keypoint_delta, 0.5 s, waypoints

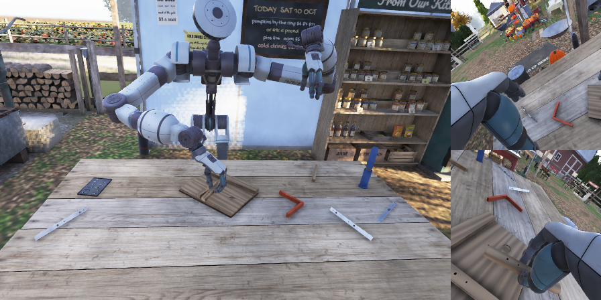R -14 660 1002, 0 100 0, 87 1 -49, 14, tips 21 40 153, 31 73 155, 6 75 154. L 386 250 1188, 0 100 0, -8 0 100, 119, tips 21 14 152, 30 -130 154, 6 -130 154. Base. Camera 750, 2 43 90, 100 -5 0

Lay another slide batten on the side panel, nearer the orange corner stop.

R561516534514501495488501503t502514496i499490497m500497499 L500500500
